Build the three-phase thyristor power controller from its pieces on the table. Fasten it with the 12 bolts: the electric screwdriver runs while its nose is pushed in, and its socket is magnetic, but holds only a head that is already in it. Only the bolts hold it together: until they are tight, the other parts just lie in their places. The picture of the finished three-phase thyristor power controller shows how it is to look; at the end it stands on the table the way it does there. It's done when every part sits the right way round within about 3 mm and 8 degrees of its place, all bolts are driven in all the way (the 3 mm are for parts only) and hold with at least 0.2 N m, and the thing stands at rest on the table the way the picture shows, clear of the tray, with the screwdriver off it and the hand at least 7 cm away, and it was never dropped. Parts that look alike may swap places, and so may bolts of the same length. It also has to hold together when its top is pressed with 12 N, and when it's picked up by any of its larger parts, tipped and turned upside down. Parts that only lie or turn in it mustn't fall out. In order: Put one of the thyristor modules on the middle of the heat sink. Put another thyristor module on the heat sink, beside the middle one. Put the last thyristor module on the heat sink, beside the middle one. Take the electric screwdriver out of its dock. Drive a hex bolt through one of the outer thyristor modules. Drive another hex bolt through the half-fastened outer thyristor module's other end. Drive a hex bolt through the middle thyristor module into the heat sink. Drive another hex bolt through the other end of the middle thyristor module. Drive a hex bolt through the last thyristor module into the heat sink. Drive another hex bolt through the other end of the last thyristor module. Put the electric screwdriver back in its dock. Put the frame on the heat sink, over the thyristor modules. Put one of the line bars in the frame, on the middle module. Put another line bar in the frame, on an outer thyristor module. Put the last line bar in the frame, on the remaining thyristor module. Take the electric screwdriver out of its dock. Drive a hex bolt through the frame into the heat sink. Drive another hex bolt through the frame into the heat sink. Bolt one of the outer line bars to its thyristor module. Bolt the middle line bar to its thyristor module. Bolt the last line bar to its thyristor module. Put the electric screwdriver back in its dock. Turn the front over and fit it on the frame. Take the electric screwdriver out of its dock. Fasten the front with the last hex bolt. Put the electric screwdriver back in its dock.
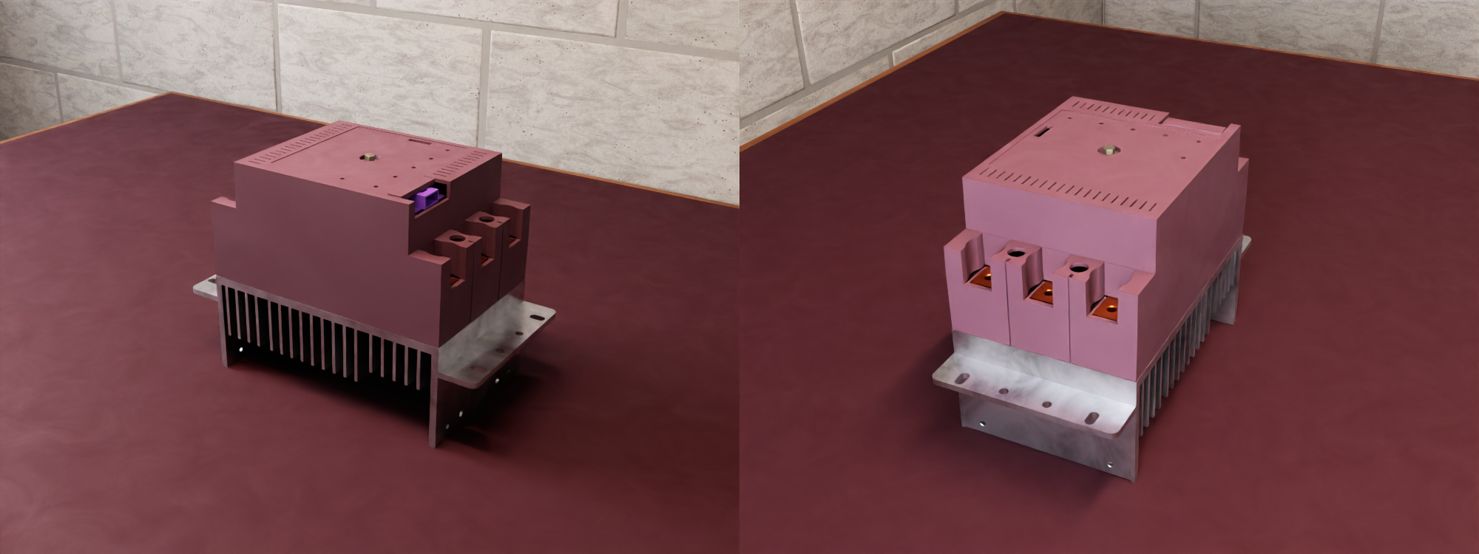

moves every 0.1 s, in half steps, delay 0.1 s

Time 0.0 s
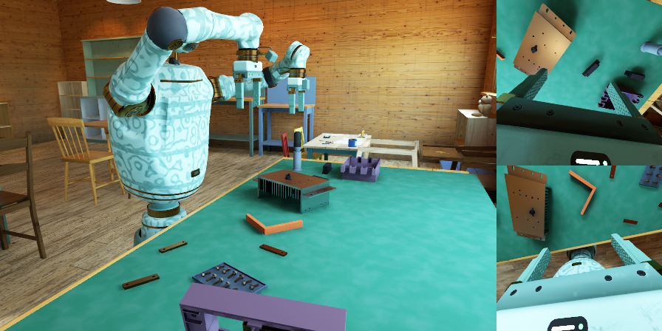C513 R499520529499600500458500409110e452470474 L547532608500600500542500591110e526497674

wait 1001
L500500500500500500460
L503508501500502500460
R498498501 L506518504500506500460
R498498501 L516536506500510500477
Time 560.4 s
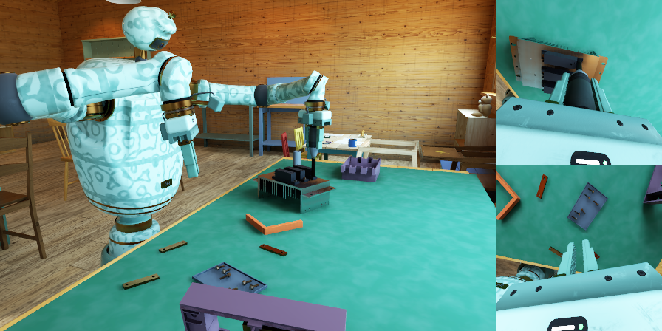C513 R467550442516599499500499400014e392506414 L557559565501600500561500421037e515516623

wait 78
L500510500
L500504500
L498496501
L498480501
L499462503
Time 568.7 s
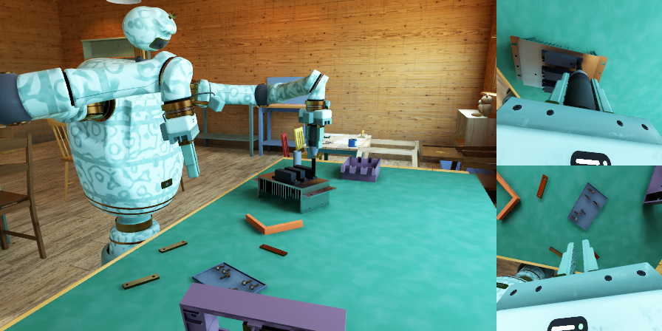C513 R467550442516599499500499400014e392506414 L557558565500600500561500421037e515515623

L497444508498498501500
L497440519500494500500
L499448539500484500500
L502458560500476500500
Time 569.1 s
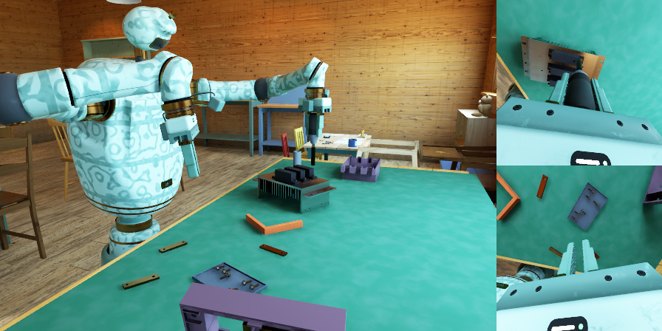C513 R467550442516599499500499400014e392506414 L556547568500600500564500423037e515510625

L501468582500472500500
L500476596500466500500
L499484600500464500500
L499490600501464502500
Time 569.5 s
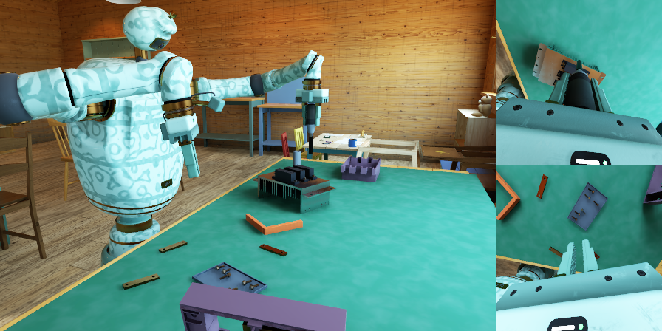C513 R467550442516599500500499400014e392506414 L557541587501600499580499440037e510505637

L499494600501464502500
L500496602500464500500
L500496602500464500500
L500498602500464500500
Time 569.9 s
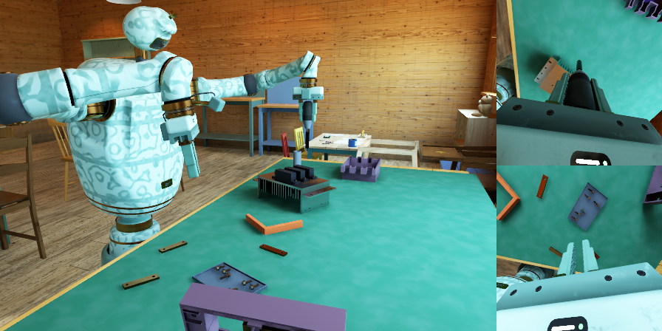C513 R467550442516599500500499400014e392506414 L558540610500600499594500465037e502505649

L500498602502464499500
L498496603502464499500
L497496604500464500500
L498500601500466500500
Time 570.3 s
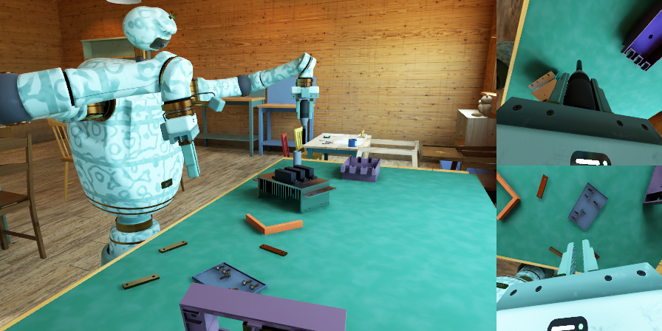C513 R467550442516599500500499400014e392506414 L558540632500600499600500492037e494506658

L501506598502466499500
L502510597502464499500
L502518597502464499500
L501526600500464500500
